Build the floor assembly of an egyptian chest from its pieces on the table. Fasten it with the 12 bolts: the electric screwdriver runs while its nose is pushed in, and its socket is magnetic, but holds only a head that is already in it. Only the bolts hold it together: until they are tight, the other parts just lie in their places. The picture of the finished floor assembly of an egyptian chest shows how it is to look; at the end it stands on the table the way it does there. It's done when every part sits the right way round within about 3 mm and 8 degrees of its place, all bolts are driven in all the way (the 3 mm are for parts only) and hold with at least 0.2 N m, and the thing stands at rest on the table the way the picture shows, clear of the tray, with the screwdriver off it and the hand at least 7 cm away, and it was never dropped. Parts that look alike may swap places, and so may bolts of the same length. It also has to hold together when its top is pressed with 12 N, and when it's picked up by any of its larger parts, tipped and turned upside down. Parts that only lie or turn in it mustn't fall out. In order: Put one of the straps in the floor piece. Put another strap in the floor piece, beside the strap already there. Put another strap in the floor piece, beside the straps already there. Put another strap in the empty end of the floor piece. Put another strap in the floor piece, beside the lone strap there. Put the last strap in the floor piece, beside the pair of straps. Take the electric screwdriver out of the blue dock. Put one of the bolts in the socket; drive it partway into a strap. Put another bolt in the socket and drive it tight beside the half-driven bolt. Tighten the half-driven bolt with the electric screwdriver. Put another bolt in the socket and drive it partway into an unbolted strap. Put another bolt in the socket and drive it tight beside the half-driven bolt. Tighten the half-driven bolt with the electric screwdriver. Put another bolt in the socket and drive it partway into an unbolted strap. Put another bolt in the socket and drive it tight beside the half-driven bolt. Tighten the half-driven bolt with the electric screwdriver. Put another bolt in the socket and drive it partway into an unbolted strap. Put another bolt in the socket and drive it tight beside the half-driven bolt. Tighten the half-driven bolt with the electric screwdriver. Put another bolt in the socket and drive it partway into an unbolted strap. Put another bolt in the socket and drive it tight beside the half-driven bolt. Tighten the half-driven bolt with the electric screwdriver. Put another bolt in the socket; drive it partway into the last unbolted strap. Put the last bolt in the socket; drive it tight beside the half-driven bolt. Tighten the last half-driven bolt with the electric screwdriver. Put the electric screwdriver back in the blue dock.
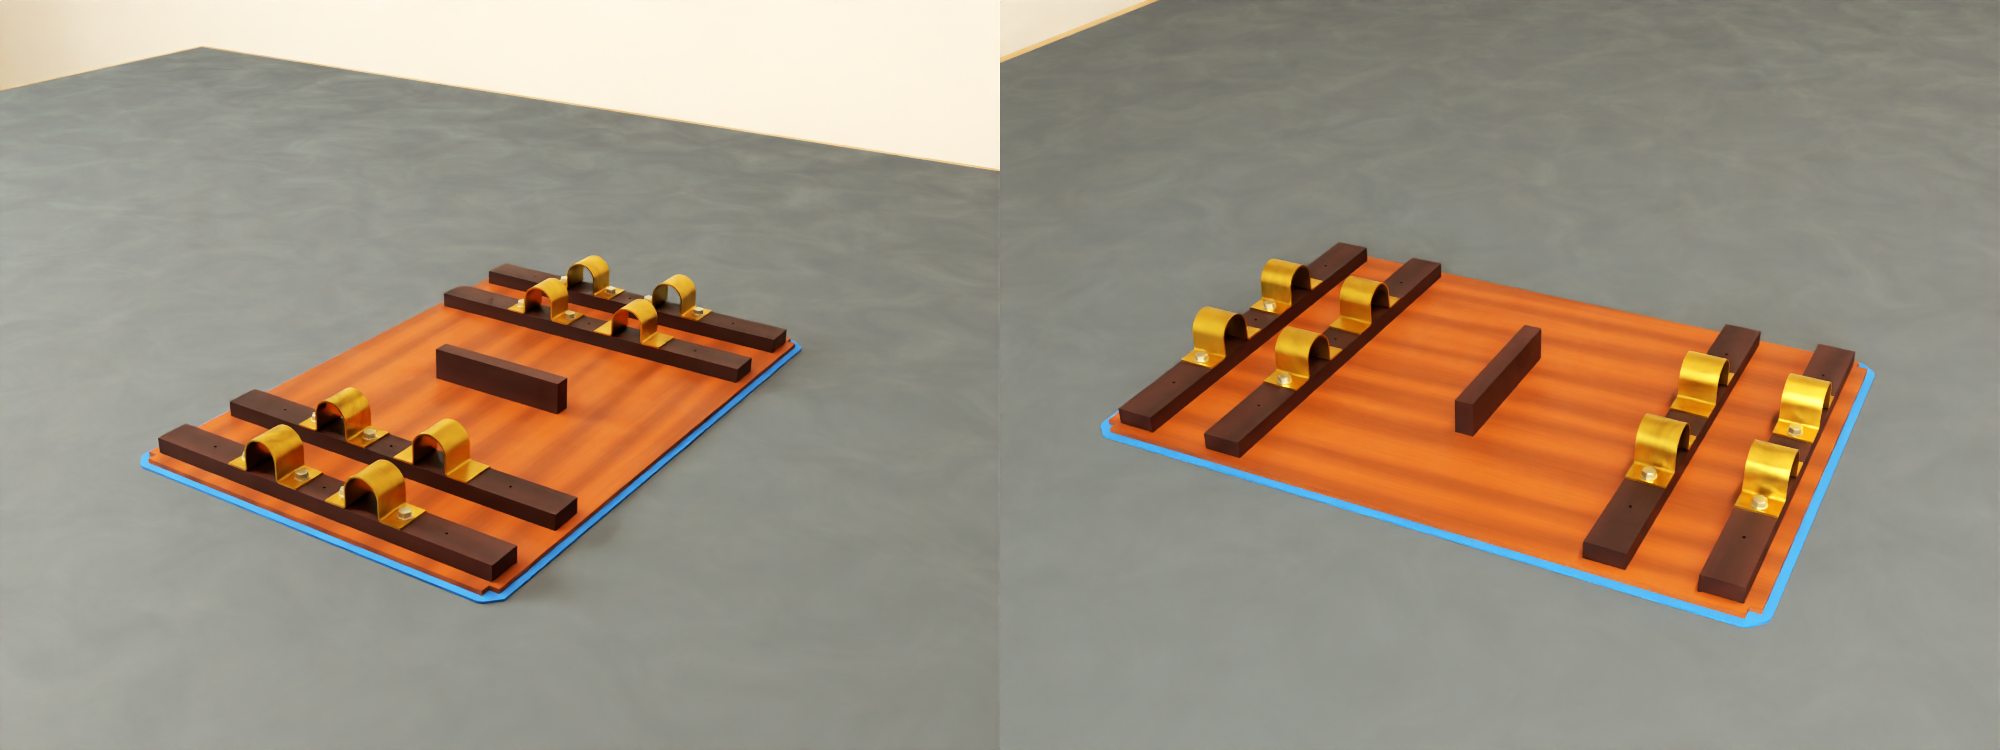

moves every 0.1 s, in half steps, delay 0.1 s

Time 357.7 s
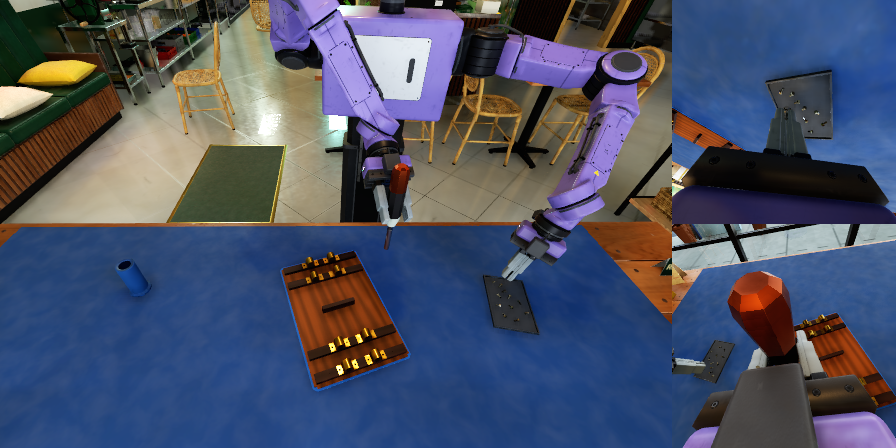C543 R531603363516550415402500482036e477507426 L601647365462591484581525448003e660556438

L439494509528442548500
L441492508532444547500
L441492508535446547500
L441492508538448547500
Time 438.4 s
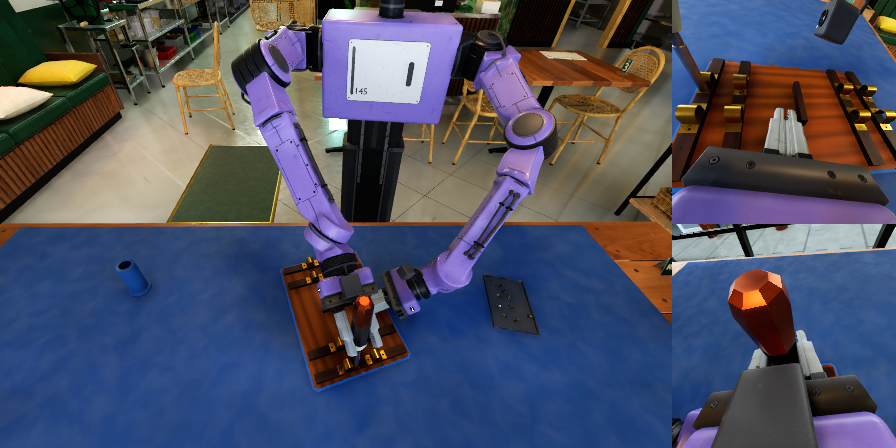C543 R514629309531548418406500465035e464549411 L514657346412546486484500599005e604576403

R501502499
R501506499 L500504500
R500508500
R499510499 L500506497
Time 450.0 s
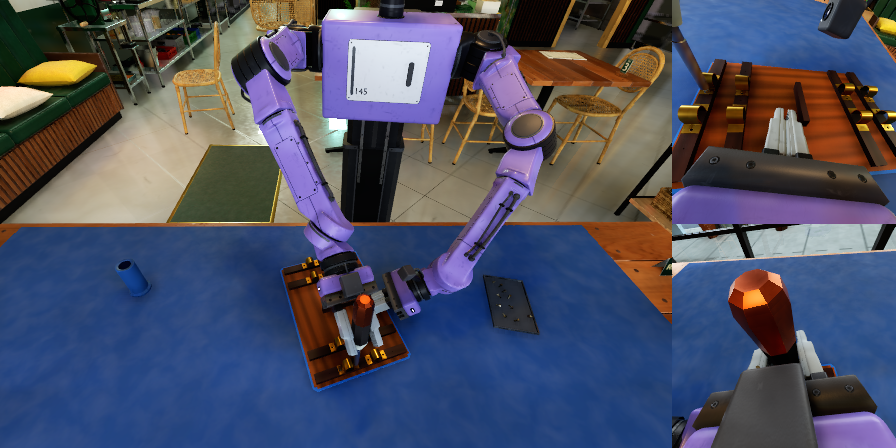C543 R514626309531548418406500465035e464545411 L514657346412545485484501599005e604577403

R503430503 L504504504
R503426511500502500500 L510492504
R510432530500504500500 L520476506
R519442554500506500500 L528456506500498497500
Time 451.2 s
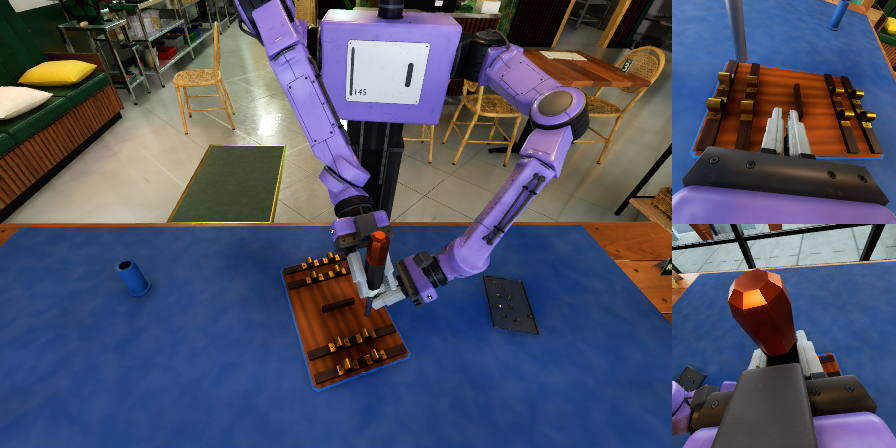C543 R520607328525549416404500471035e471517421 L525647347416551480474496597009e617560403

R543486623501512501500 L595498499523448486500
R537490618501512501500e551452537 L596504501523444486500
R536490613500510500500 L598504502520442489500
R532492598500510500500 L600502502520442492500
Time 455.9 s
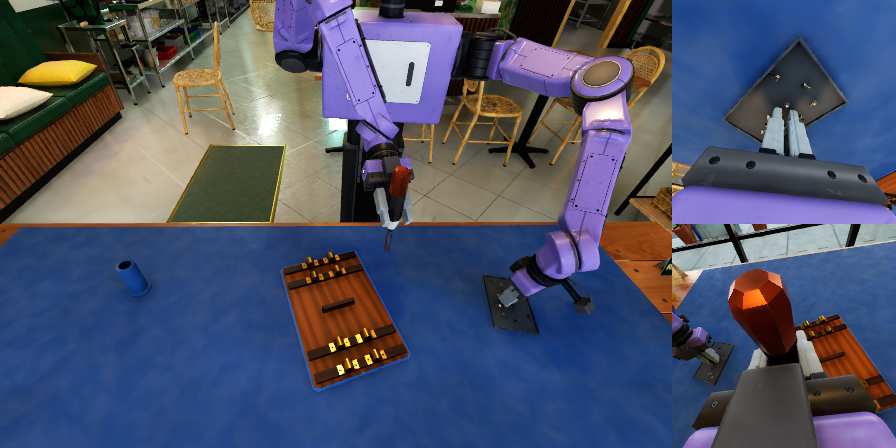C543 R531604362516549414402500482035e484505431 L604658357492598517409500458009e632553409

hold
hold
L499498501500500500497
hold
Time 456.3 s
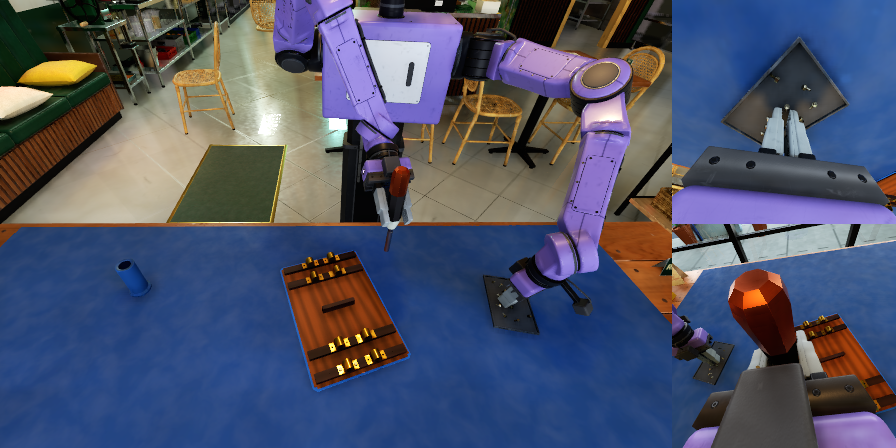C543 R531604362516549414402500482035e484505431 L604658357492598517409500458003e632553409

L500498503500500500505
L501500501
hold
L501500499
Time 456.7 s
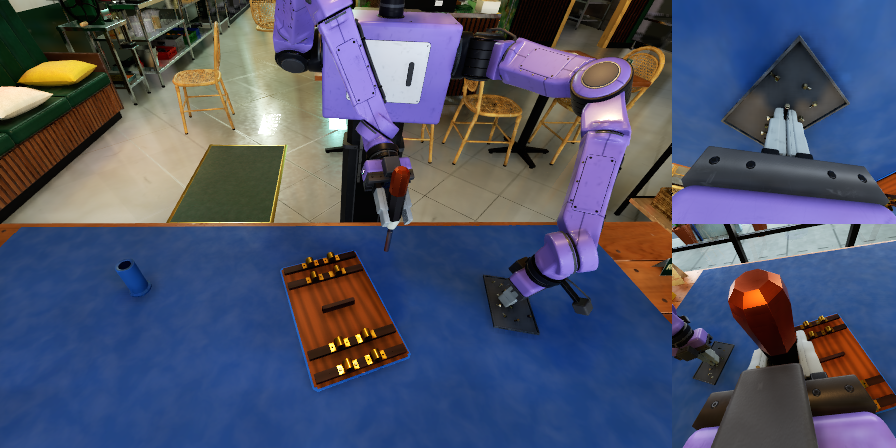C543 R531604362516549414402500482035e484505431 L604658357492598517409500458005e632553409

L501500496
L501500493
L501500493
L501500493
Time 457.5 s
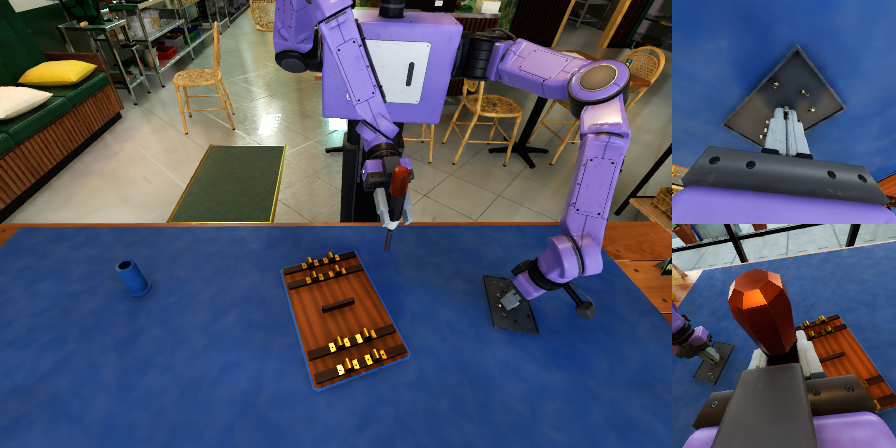C543 R531604362516549414402500482035e484505431 L604659355492598517409500458005e631554408

L503502497
L501504501
L501506501
L500500500
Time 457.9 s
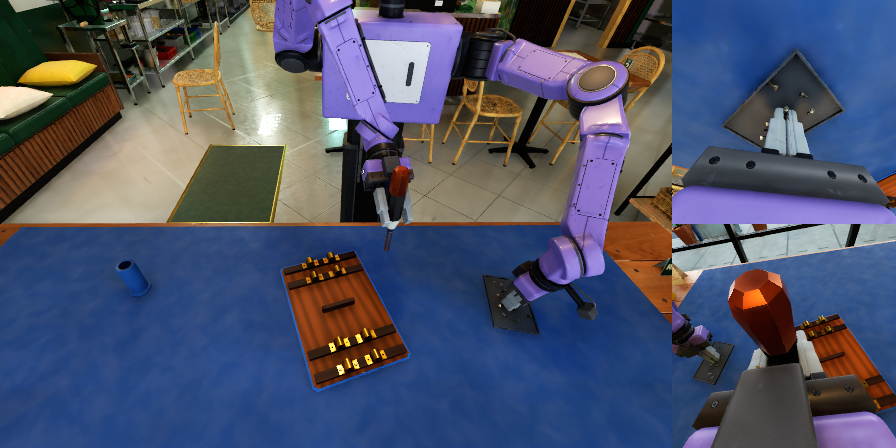C543 R531604362516549414402500482035e484505431 L605659354492598516409500458005e630554408

hold
hold
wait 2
L500500503
hold
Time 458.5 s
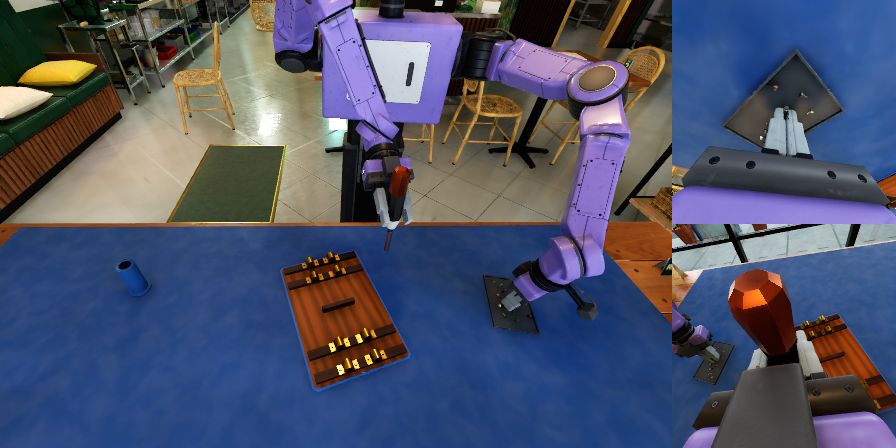C543 R531604362516549414402500482035e484505431 L605659354492598517409500458005e630554408

L500500503500500500497
hold
hold
hold
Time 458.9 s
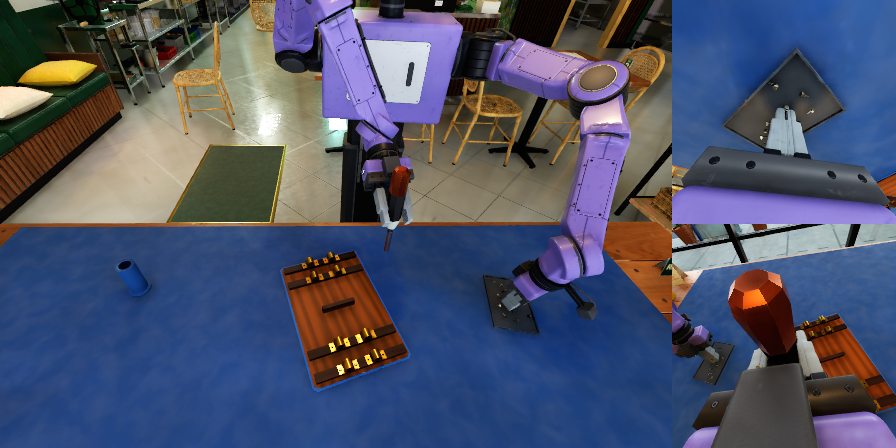C543 R531604362516549414402500482035e484505431 L605659355492598517409500458002e631554408

hold
L500496500
L500492500500500500509
L500484500
L499480501
L499484501500500500509
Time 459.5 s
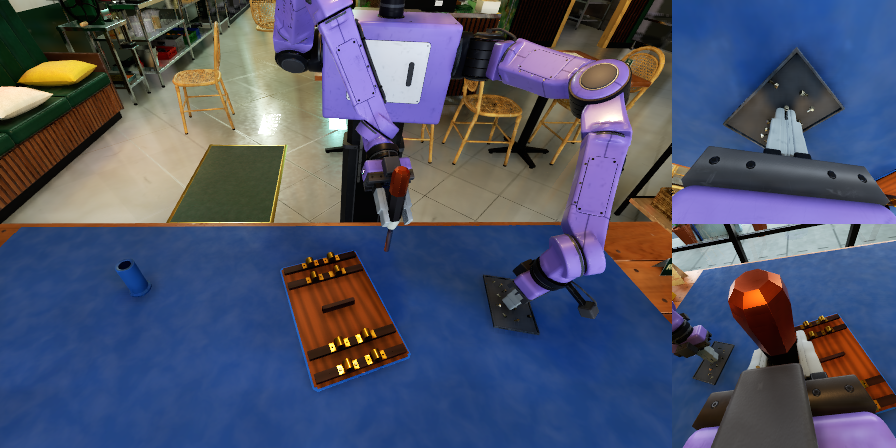C543 R531604362516549414402500482035e484505431 L605657355492598516409500458003e631553409

hold
hold
L501498501500500500509
hold
hold
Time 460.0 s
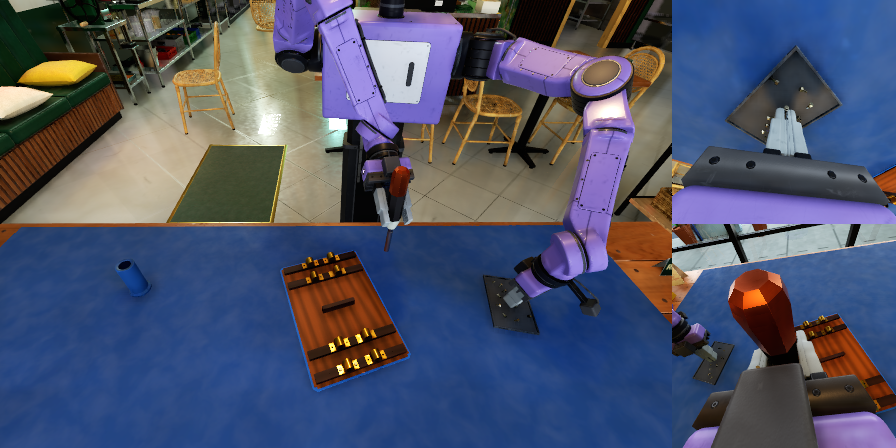C543 R531604362516549414402500482035e484505431 L605656355492598517409500458003e631552409

hold
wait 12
L500494500
L500478500
L494464503499504504500
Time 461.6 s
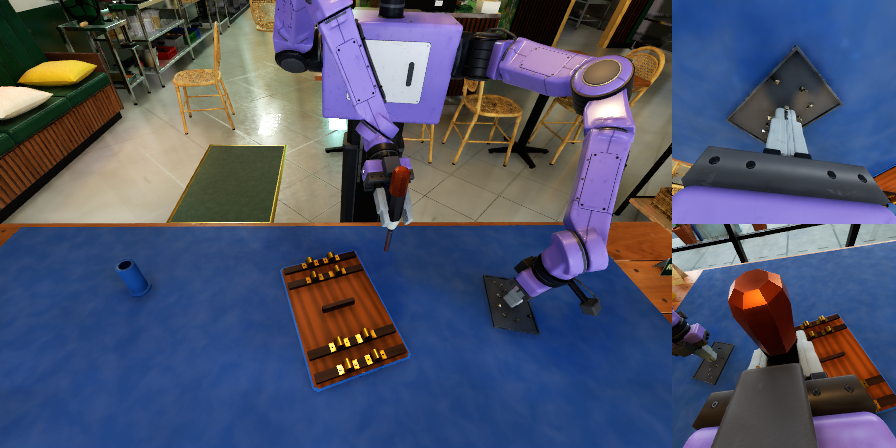C543 R531604362516549414402500482035e484505431 L605655355492598517409500458003e632551409

L483456506494514514500
L466462511490526527500
L448474515483540542500
L438486519477548551500
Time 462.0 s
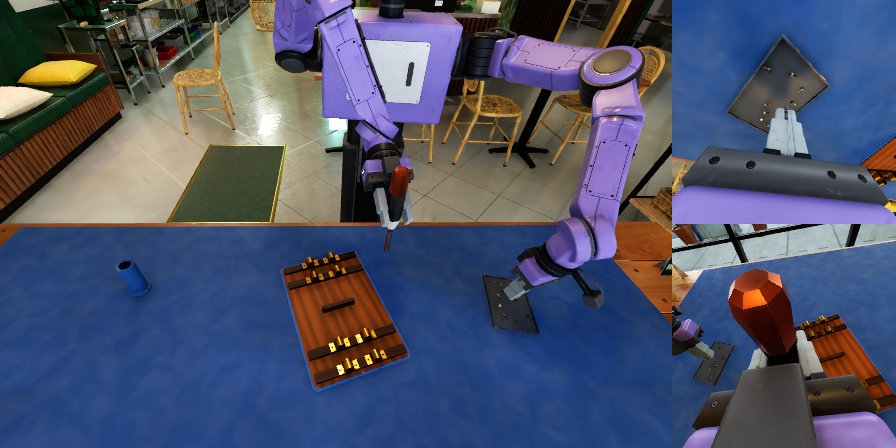C543 R531604362516549414402500482035e484505431 L600648356482597513405486471003e637549413

L432494522470552555500
L430494523464552555500
L432494525459550555500
L433492523456548555500
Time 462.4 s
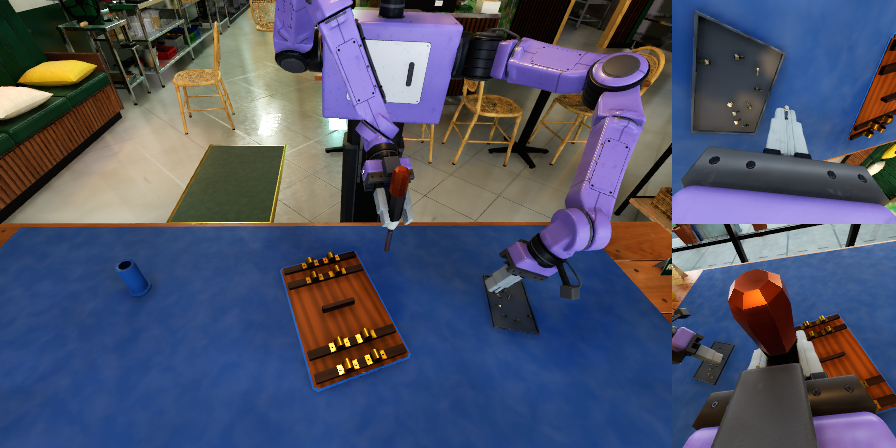C543 R531604362516549414402500482035e484505431 L588647360455589505411454506003e646554420

L435492522453546552500
L433490521449544550500
L432488522444542549500
L433488523442538549500
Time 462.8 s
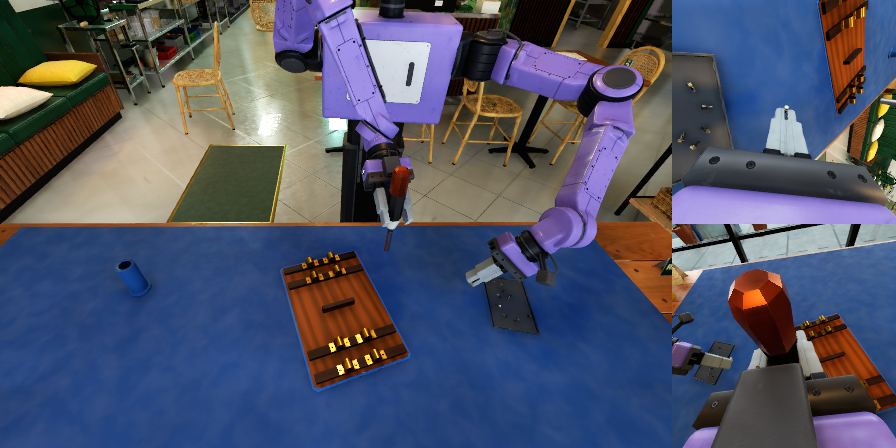C543 R531604362516549414402500482035e484505431 L577646363431572497434438543003e651562426

L435488522439534549500
L435488522437530548500
L436488521433526546500
L436488521432524545500e495582532
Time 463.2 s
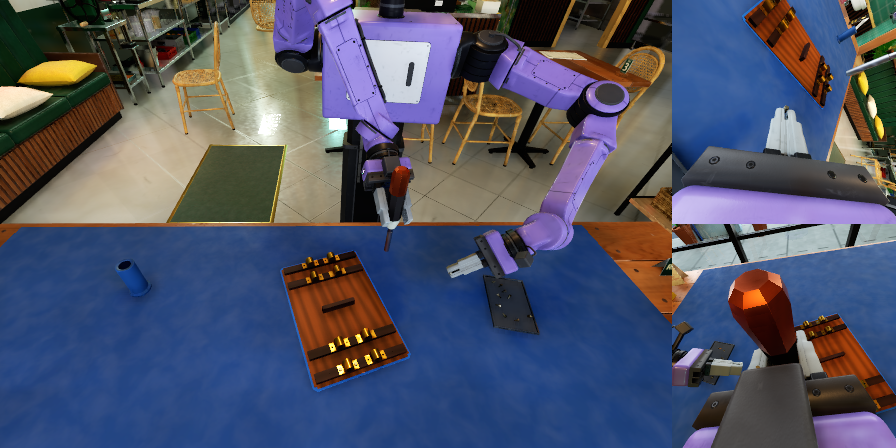C543 R531604362516549414402500482035e484505431 L565644366413548490462446575003e653572431

L438488522429520545500e488596539
L438488522430514543500e480606545
L438488522433508540500e470606546
L436488521439504538500e460600545
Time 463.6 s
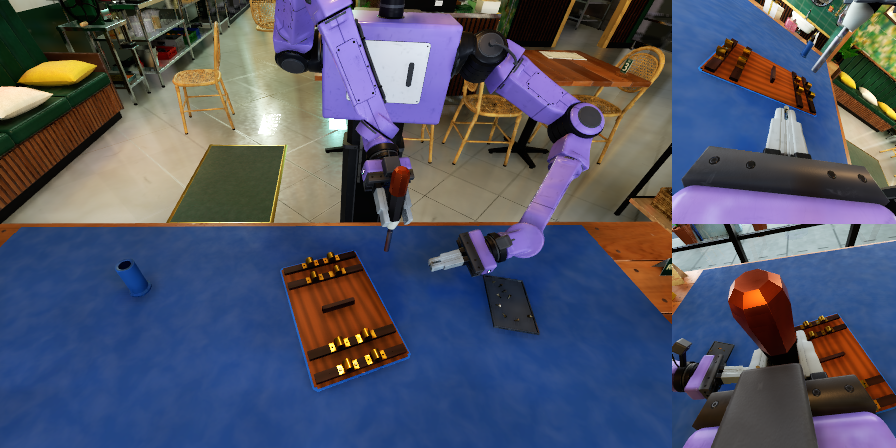C543 R531604362516549414402500482035e484505431 L554642369403520486481475595003e650588437

L433490515449502531500
L432492508460500522500
L428494501474498514500
L425494498486498508500
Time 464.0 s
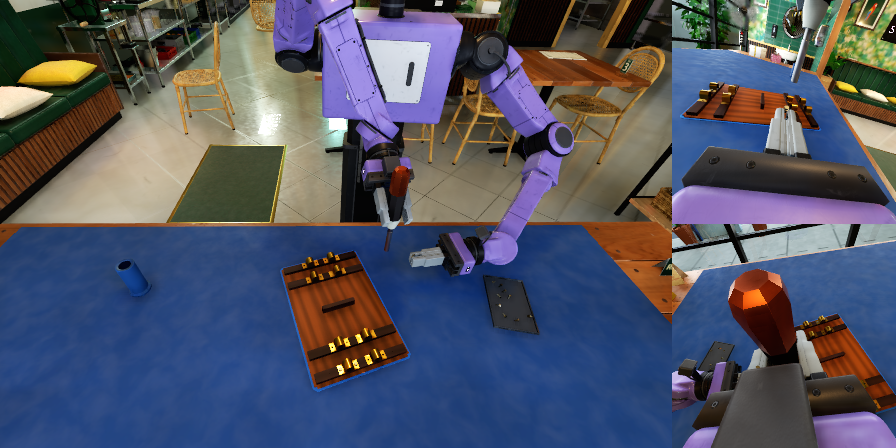C543 R531604362516549414402500482035e484505431 L543640370401501484484498599003e642601441

L427494494
L436496492
L451498493
L468498495
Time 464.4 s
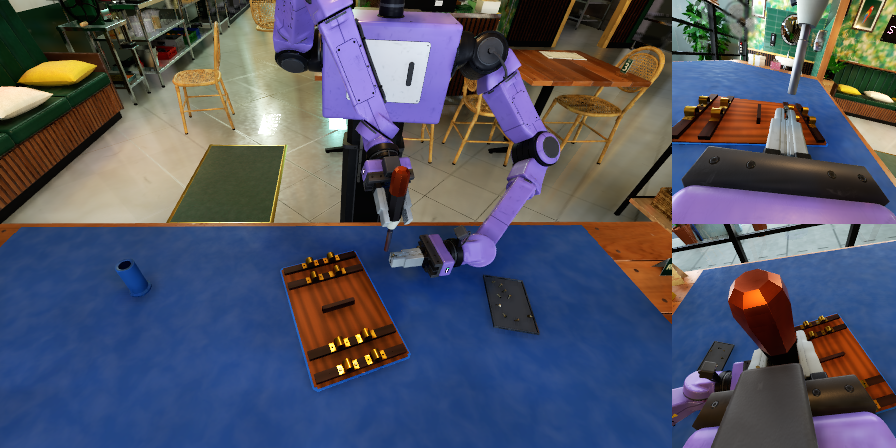C543 R531604362516549414402500482035e484505431 L531639369401499483483500599003e636605438

L482498498
hold
hold
L500500500
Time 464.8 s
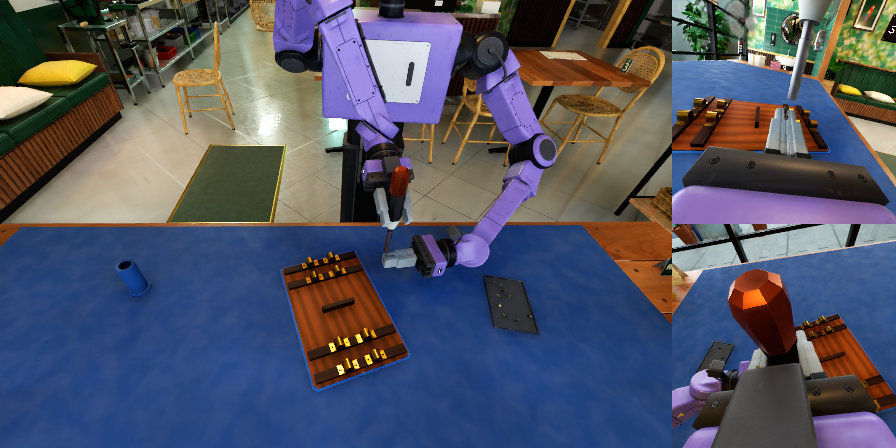C543 R531604362516549414402500482035e484505431 L529639368401499483483500599003e634605437

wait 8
L500498500
L500496500
L500492500
L501490501
L501488501
L501488501
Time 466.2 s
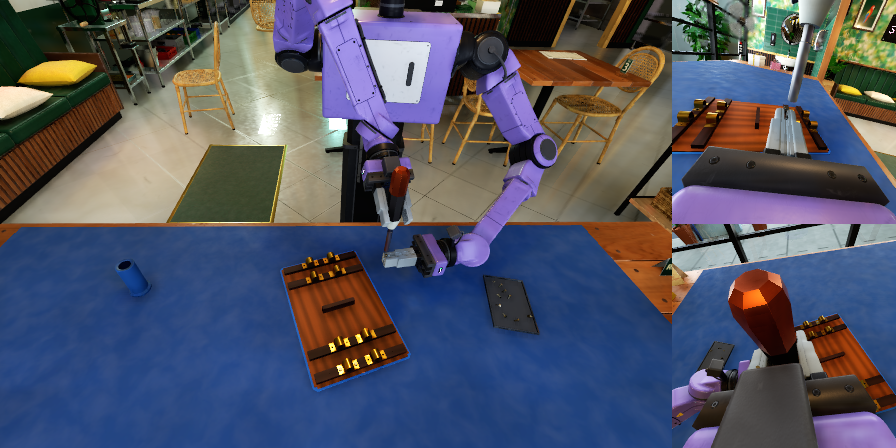C543 R531604362516549414402500482035e484505431 L529638368401499483483500599003e635605437

L501488501499500501500
L500490500
L500492500
L500492500
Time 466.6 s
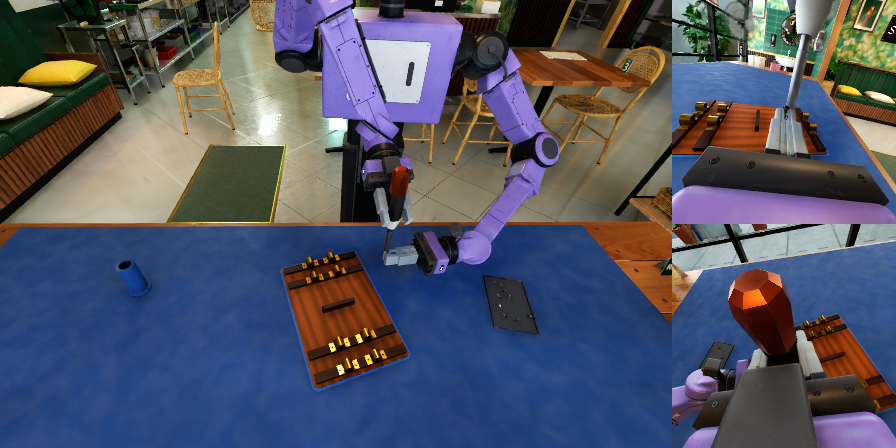C543 R531604362516549414402500482035e484505431 L529636368401499483483500599003e636604437

L503492500
L503492500
L503492500500500500509
L501494501
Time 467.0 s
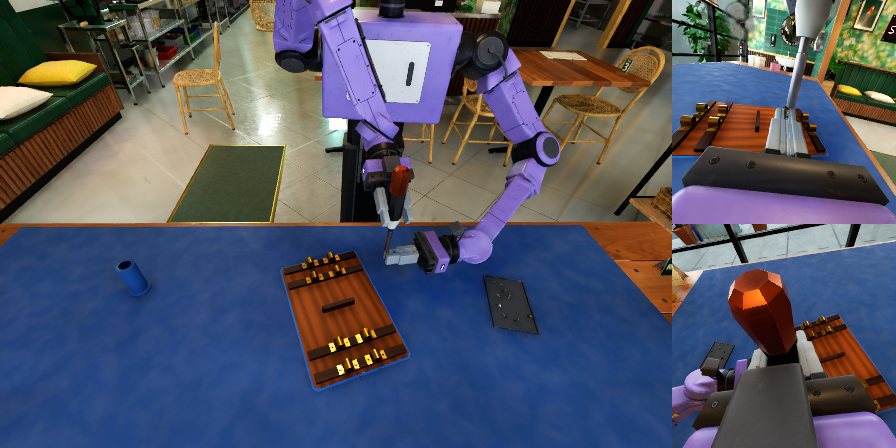C543 R531604362516549414402500482035e484505431 L530635368401499483483500599003e636604437

L501496501
L501496501
L501500501
L501504501
L499506504
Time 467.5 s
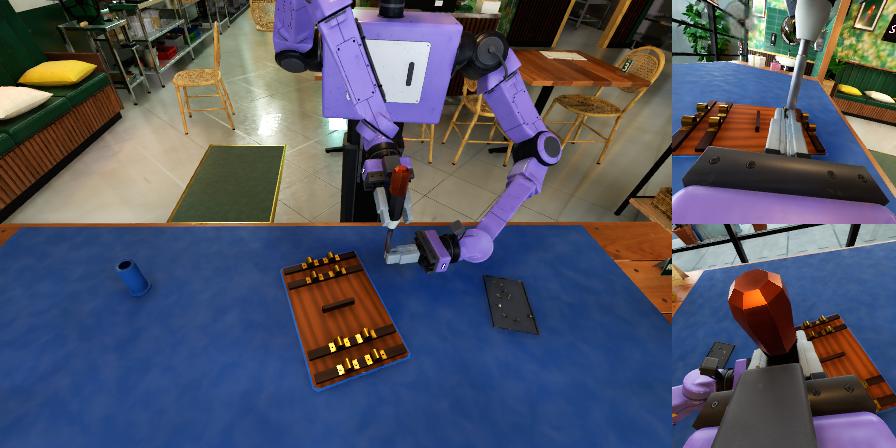C543 R531604362516549414402501482035e484505431 L530635368401500483483500599003e637604437

L496506507
L496504510
hold
hold
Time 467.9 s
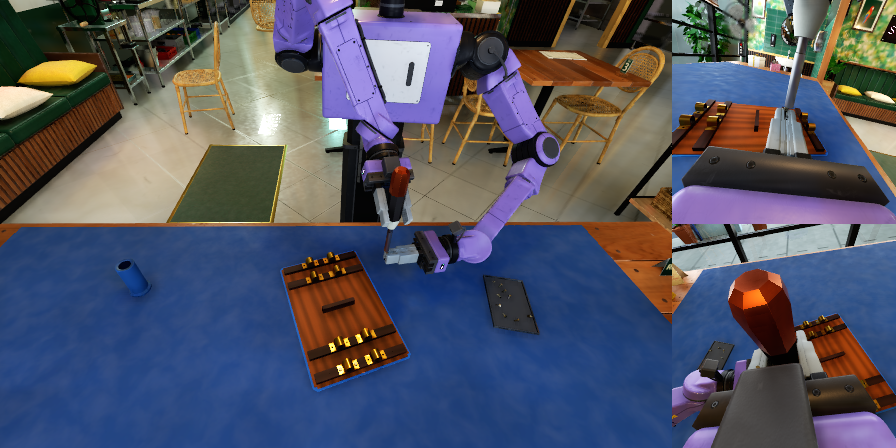C543 R531604362516549414402500482035e484505431 L529636369401499483483500599003e636604438

hold
L500500500
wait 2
L500500500500500500490
hold
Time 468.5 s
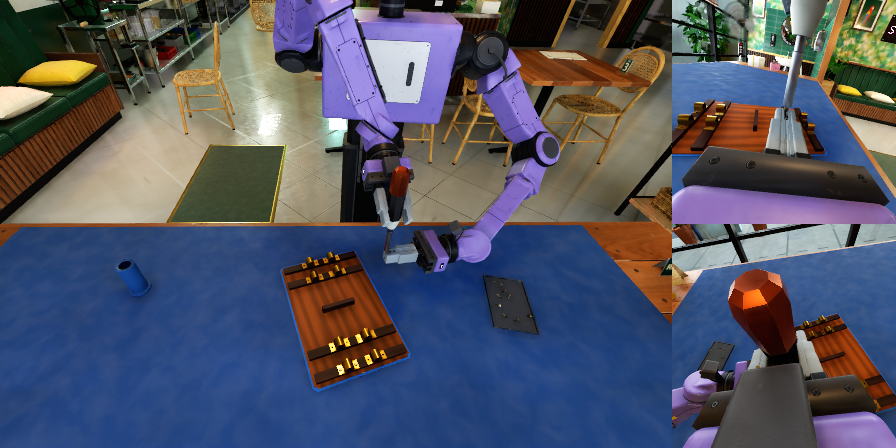C543 R531604362516549414402500482035e484505431 L529636369401499483483500599003e636604438

L500498500
L500494500
L500492500
L500492500
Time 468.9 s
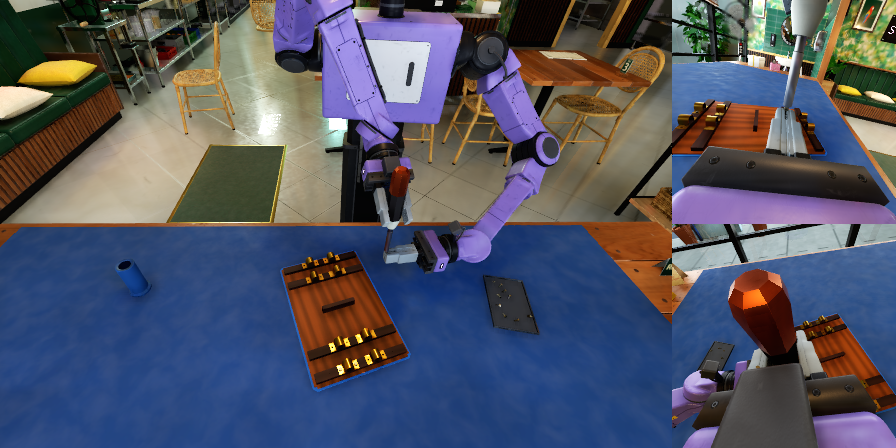C543 R531604362516549414402500482035e484505431 L529636369401499483483500599002e637604438

L500492500
L500490500
L500486500
L500484500
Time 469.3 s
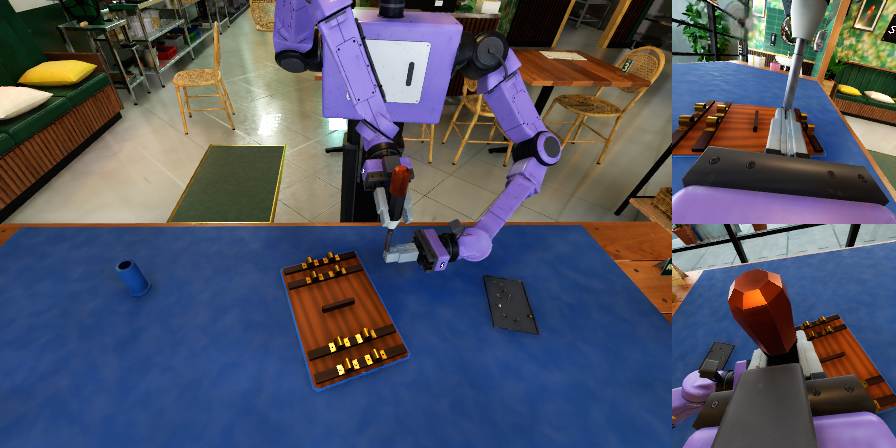C543 R531603362516549414402500482035e484505431 L530635369401500483483500599002e637603438

L499484501
L499486501
hold
hold
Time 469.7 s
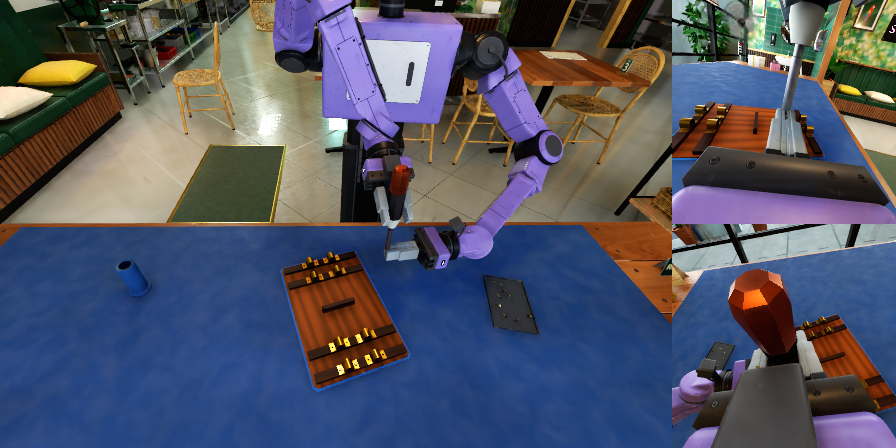C543 R532603362516549414402500482035e484505431 L530633369401500483483500599002e638603438

hold
hold
L499498501
L499504501
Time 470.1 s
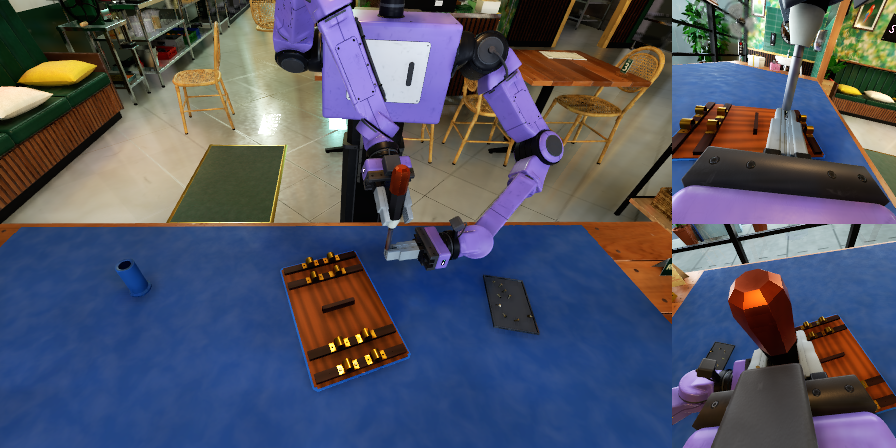C543 R531603362516549414402500482035e484505431 L530633369401500483483500599003e638603438

L499506501
L500504500
L500502500
hold
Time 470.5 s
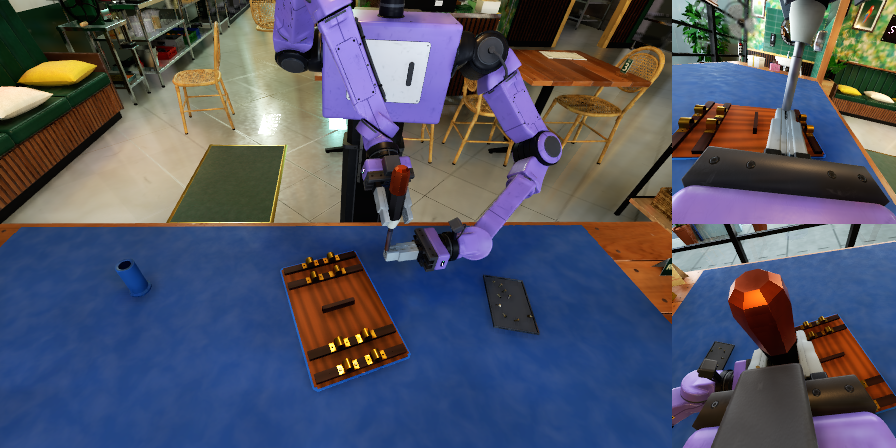C543 R531603362516549414402500482035e484505431 L529634369401499483483500599002e637604438

hold
hold
hold
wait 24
L500498500499500501514
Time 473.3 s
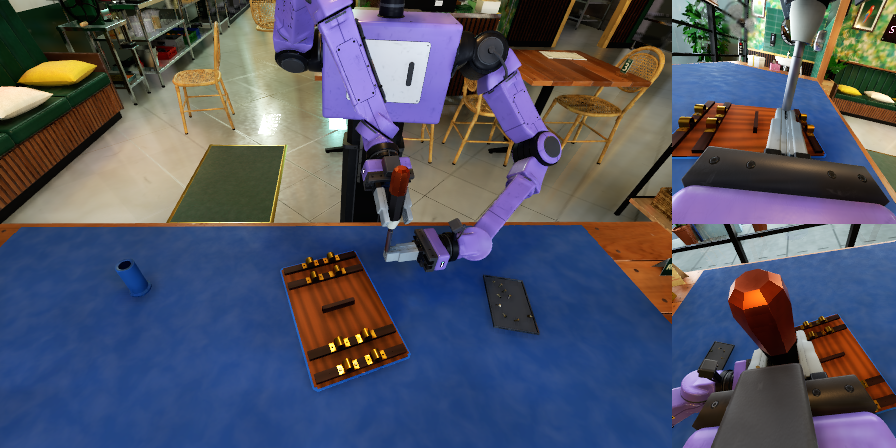C543 R531604362516549414402500482035e484505431 L529635369401500483483500599002e637604438

L500498500499500501508
hold
hold
hold
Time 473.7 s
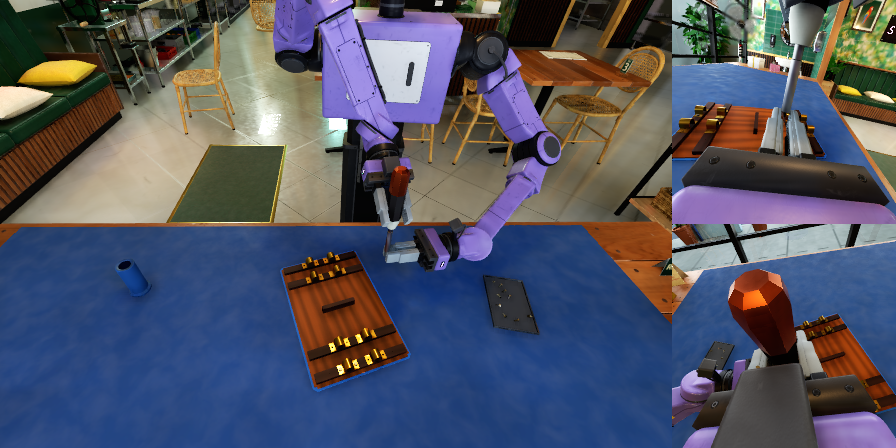C543 R531604362516549414402500482035e484505431 L529634369401499483483501599010e637604438

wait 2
L504504501
L508508503
R499494501 L520512503
R500492500 L531514506
R497492494 L547514507
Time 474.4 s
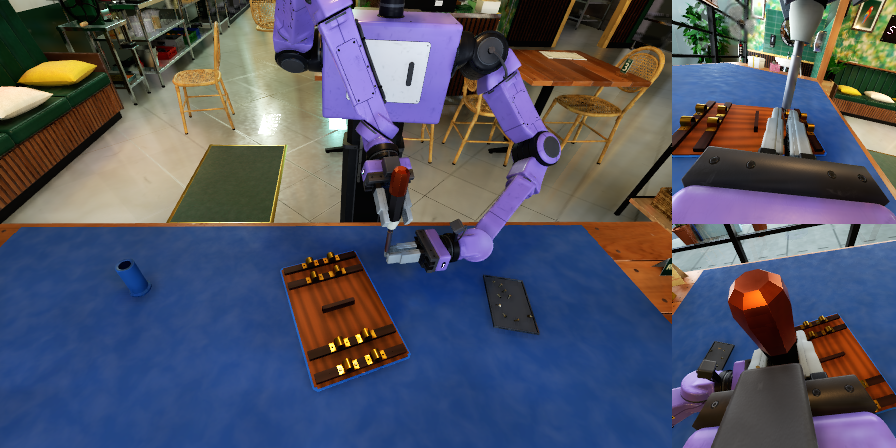C543 R531604362516549414402500482035e484505431 L531636369401499483483501599010e638604439

R490496482500498500500 L554512506500500497500
R478506457500494500500 L544510493501500490500
R467518432500492500500 L517510478503500483500
R453530412500490500500 L478514455506500472500
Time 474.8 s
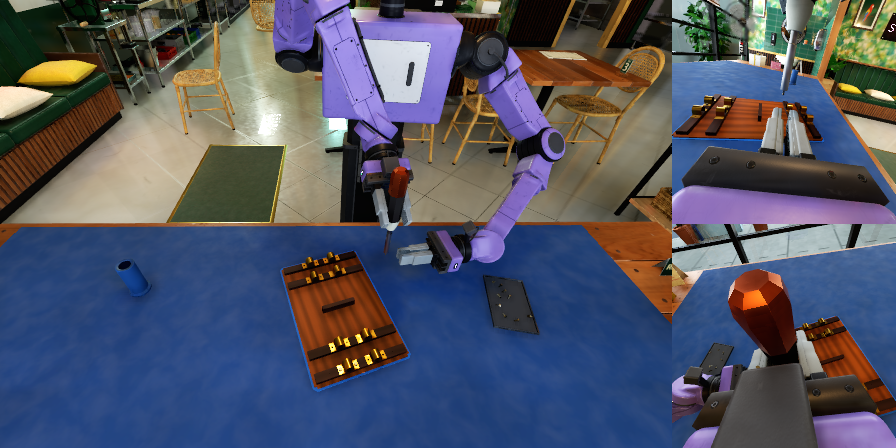C543 R530604358517549415402500480035e481507429 L540638370402502483483501599010e641601440

R443536399500488500500 L444518437506500463500
R437538396500486500500 L424518423507500456500
R434536396500486500500 L417520419506500455500
R436536400500488500500 L421520423506500458500
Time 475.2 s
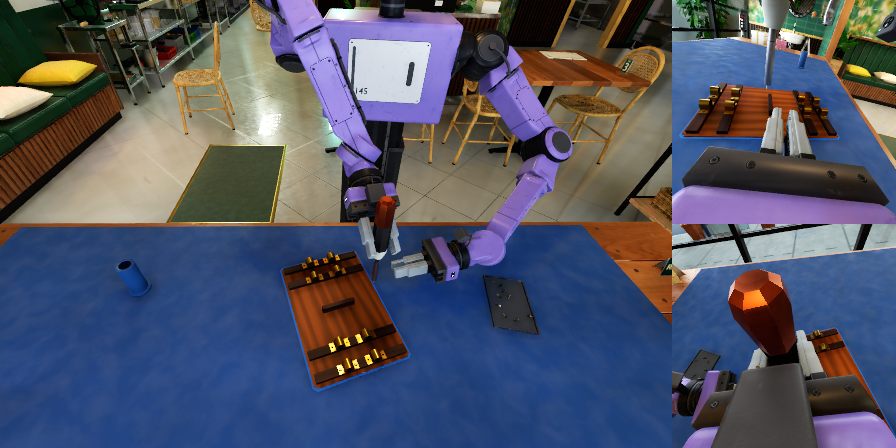C543 R521610340523549416404500473035e471517421 L531641359404523484484500599010e634596425

R440534405499488501500 L428526433505500462503
R451538419497490500500 L441532449504500470503
R464540437497492500500 L452538466503498477494
R479542464 L463542480
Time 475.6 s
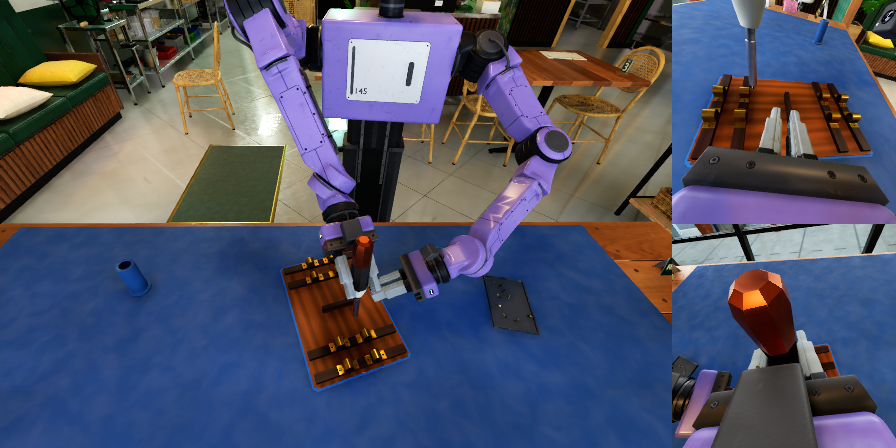C543 R512617324529549418406500467035e462529416 L519646348411542486484500599003e620590413

R490538484 L472540491
R500532497 L482534498
R503522500500500500500 L487524501
R501512501 L493514501
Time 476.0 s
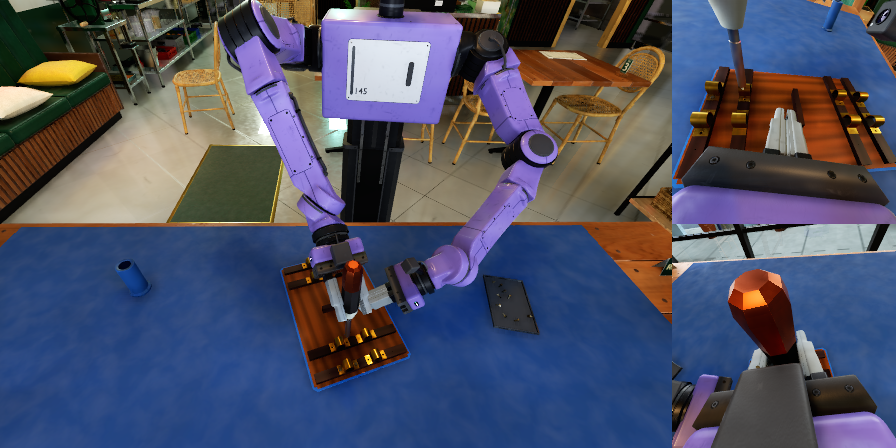C543 R510624321530548418406500466035e461536414 L514653346412546485483500599003e613593412

R501504501
hold
hold
hold
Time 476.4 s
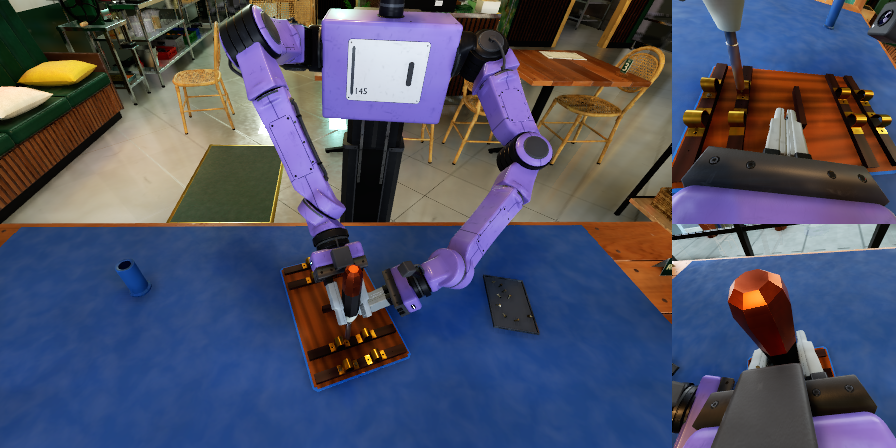C543 R510625321530548418406500465035e461536414 L514654346412546485483500599003e612593413

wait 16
R499502499
R499504499501500501500
R499508499
R500508500
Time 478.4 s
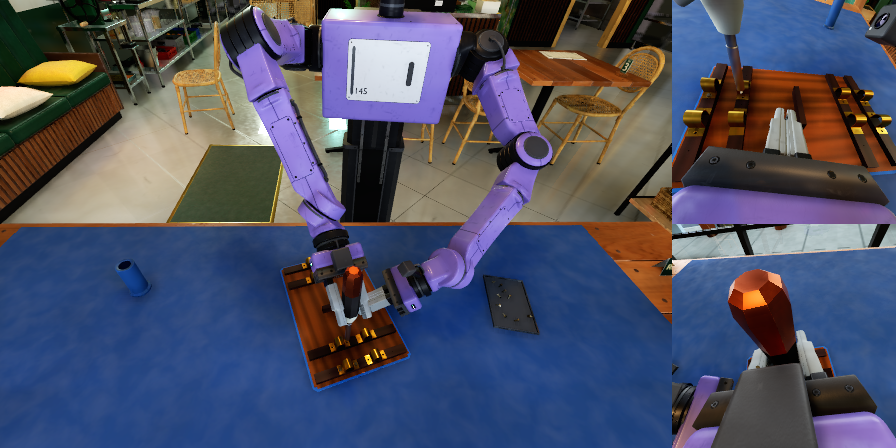C543 R510626321530549418406500465035e461537413 L514654346412546485483500599003e612593413

R500506503
R499504501
R499504501
R500504500
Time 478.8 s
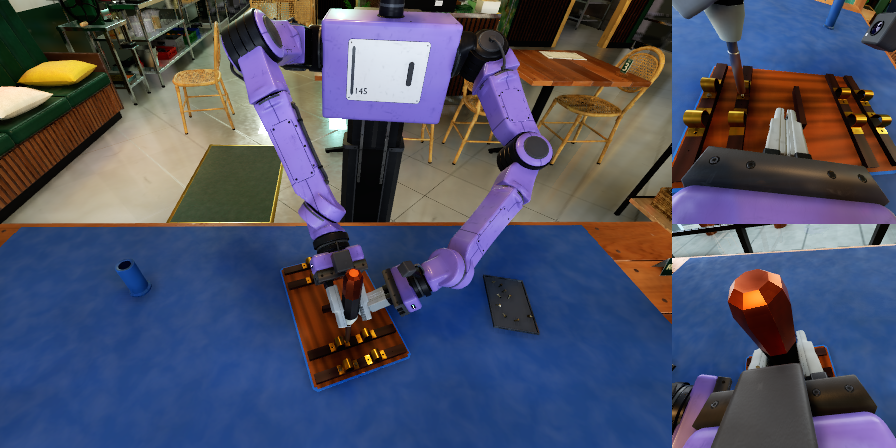C543 R510627321530549418406499465035e461538413 L514654346412546485483500599003e612593413

R500504500
R501504501
R501504501
hold
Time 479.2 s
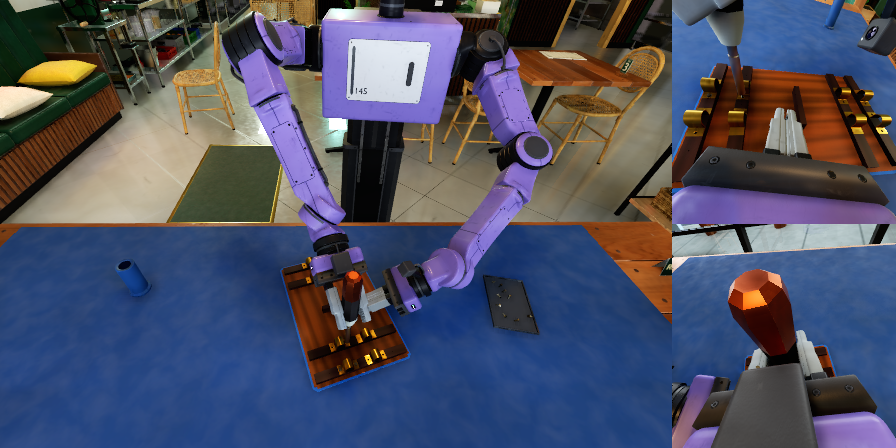C543 R510628321530549418406499466035e462539413 L514654346412546485483500599003e612593413

hold
R499504501
hold
hold
R500502500
